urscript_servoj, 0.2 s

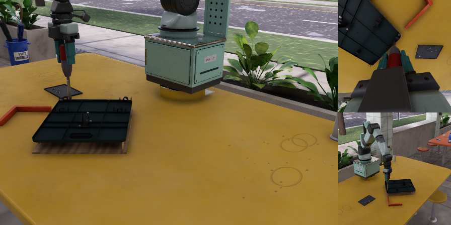R joints 16 35 1 111 -1 35 -23, 439 -146 193, 0 0 -100, 16 -99 0, 35. Camera 1030 854 479, -69 -61 -39, -67 74 2
servoj([0.2753, 0.6023, 0.0206, 1.9286, -0.0201, 0.6073, -0.4003])
rq_move(159)

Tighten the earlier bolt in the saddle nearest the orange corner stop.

servoj([0.2753, 0.6022, 0.0207, 1.9296, -0.0205, 0.6045, -0.3999])
rq_move(186)
